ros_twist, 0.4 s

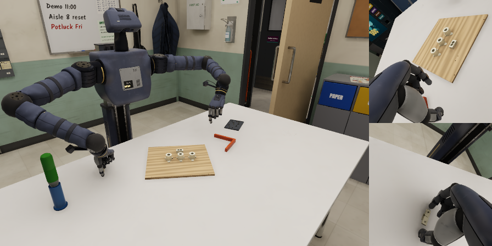R 312 -303 15, 0 1 -100, -84 55 0, 28, tips 15 17 124, 15 77 125, 6 43 74, -10 41 66, -22 39 59. L 469 277 143, 0 0 -100, -34 94 0, 32, tips 15 -14 124, 15 -79 125, 6 -43 74, -10 -41 66, -21 -39 59. Camera 1186 -616 624, -66 63 -41, 69 73 0

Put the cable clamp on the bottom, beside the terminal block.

right_twist: {linear: {x: 0.001, y: -0.002, z: -0.001}, angular: {x: -0.01, y: -0.01, z: 0.01}}
right_gripper: {position: 0.017}
right_thumb: {thumb_x: 0.000, thumb_y: 0.018, thumb_z: 0.000}
right_index: {index_x: 0.000, index_y: -0.013, index_z: 0.000}
right_middle: {middle_x: 0.000, middle_y: 0.000, middle_z: 0.000}
right_ring: {ring_x: 0.000, ring_y: 0.000, ring_z: 0.000}
right_little: {little_x: 0.000, little_y: 0.000, little_z: 0.000}
left_twist: {linear: {x: 0.000, y: 0.000, z: 0.000}, angular: {x: 0.00, y: 0.00, z: 0.00}}
left_gripper: {position: 0.032}
left_thumb: {thumb_x: 0.000, thumb_y: 0.000, thumb_z: 0.000}
left_index: {index_x: 0.000, index_y: 0.000, index_z: 0.000}
left_middle: {middle_x: 0.000, middle_y: 0.000, middle_z: 0.000}
left_ring: {ring_x: 0.000, ring_y: 0.000, ring_z: 0.000}
left_little: {little_x: 0.000, little_y: 0.000, little_z: 0.000}
